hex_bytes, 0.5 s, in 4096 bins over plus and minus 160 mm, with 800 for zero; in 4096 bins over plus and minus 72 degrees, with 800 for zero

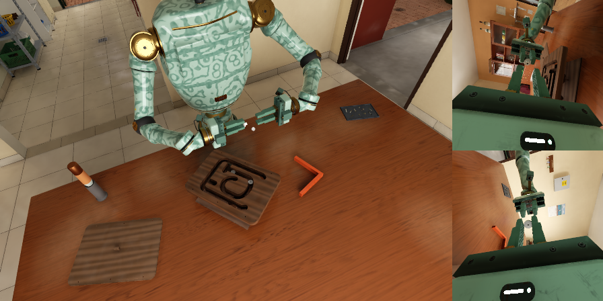R -16 625 667, 93 3 38, 3 -100 2, 17. L 53 625 691, -93 0 -38, 0 100 0, 22. Base. Camera 840, -9 75 65, 99 11 0

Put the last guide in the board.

65B6BB55EB21979792E129CD9CB7685E9867874B9D800800800
